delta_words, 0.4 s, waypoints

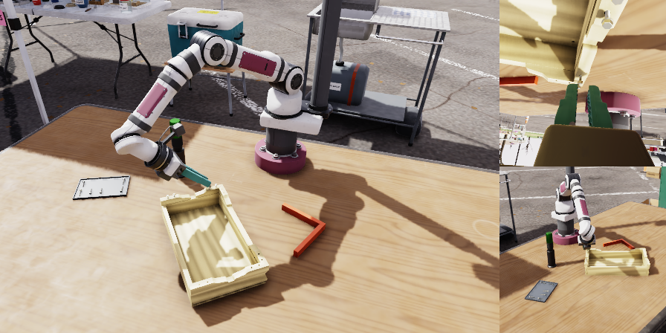R -109 597 811, 64 69 33, -48 3 88, 11. Camera 688, 1 56 83, 100 -2 0

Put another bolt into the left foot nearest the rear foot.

R left 54 up 28 away 24 tipnear 22 ccw 8 tipleft 1 open 4
